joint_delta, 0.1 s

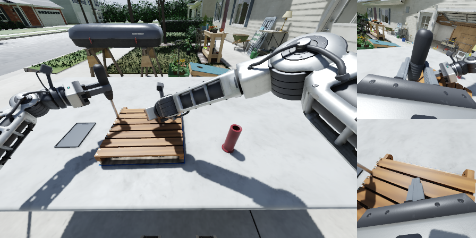R joints 104 1 -124 83 -134 34 89, 572 111 69, 67 41 -62, 53 -85 0, 0. L joints 27 52 -9 92 -57 46 -61, 560 276 207, 65 -76 -1, -76 -65 -1, 34. Torso joints 283. Base. Head 0 40. Camera 123 -1 406, 77 0 -64, 0 -100 0

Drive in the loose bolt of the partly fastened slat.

R493491489487522492486501 L503500493493497505502490 T499 B500500500 E501500
